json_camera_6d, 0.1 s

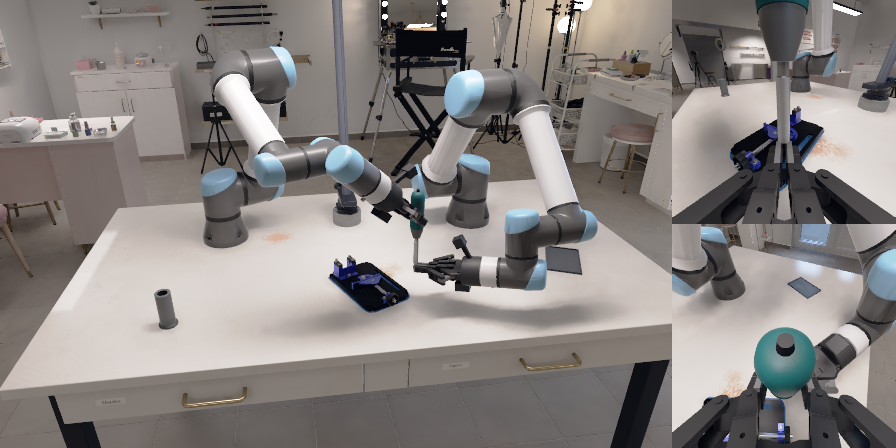R 196 -17 1275, 65 41 63, 53 35 -77, 35. L 229 115 1335, -91 -3 42, 39 -41 82, 3. Camera 785, -3 -90 -44
{"right": {"position": [0.196, -0.017, 1.275], "rotation": [0.540, -0.841, -0.012, 0.528, 0.351, -0.773], "gripper": 0.035}, "left": {"position": [0.229, 0.115, 1.335], "rotation": [-0.149, -0.912, -0.382, 0.394, -0.409, 0.823], "gripper": 0.003}}

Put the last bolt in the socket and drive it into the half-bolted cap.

{"right": {"position": [0.196, -0.015, 1.276], "rotation": [0.542, -0.840, -0.010, 0.528, 0.350, -0.774], "gripper": 0.025}, "left": {"position": [0.229, 0.113, 1.335], "rotation": [-0.143, -0.912, -0.384, 0.394, -0.409, 0.823], "gripper": 0.000}}
